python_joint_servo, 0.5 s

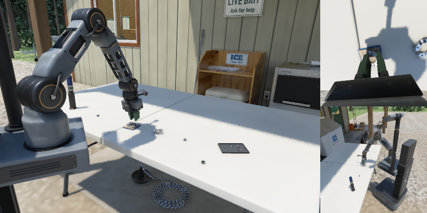R joints -34 38 112 2 17 -6, 443 260 55, 18 13 -98, 62 -79 0, 18. Torso joints 480. Base. Camera 154 -773 475, 37 87 -32, 92 -39 0
arm.servo_j([-0.593, 0.655, 1.958, 0.041, 0.300, -0.104])
arm.gripper.move(0.018)
torso.move(0.480)
base.move(0.000, 0.000, 0.000)

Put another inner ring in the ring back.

arm.servo_j([-0.861, 0.687, 1.838, -0.422, 0.412, 0.919])
arm.gripper.move(0.028)
base.move(0.000, 0.000, 0.001)
